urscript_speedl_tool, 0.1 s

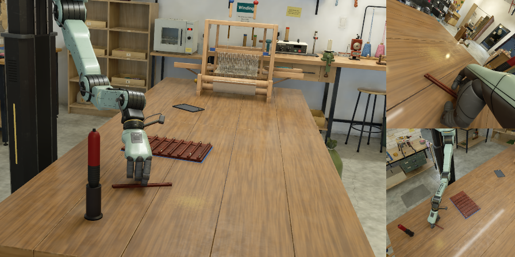R -123 559 1297, 1 100 0, 24 0 -97, 22, tips 22 28 129, 23 85 130, 8 52 89, -14 48 80. Base. Camera 566, 2 28 96, 100 -7 0

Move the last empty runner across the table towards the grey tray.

speedl(in_tool([0.001, 0.013, -0.030, 0.00, 0.00, 0.00]), a=5)
rq_move(208)
set_thumb([-0.001, 0.016, 0.000])
set_index([0.000, -0.015, 0.000])
set_middle([0.000, 0.000, 0.000])
set_ring([0.000, 0.000, 0.000])
set_base([0.000, 0.000, 0.00])
